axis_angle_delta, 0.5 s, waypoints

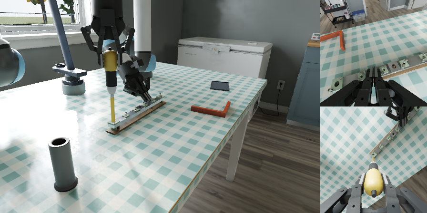R 418 -169 233, 0 0 -100, 71 71 0, 36. L 385 37 55, 77 -11 -63, -23 -97 -11, 2. Camera 843 -585 342, -49 78 -39, 84 54 3

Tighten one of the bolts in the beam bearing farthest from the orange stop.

right position: 0.0 0.0 -0.5; rotation: 0.21 -0.93 0.32 0.1; gripper: 2.4
left position: 0.2 0.0 -0.5; rotation: 0.84 0.53 0.13 0.4; gripper: 0.6
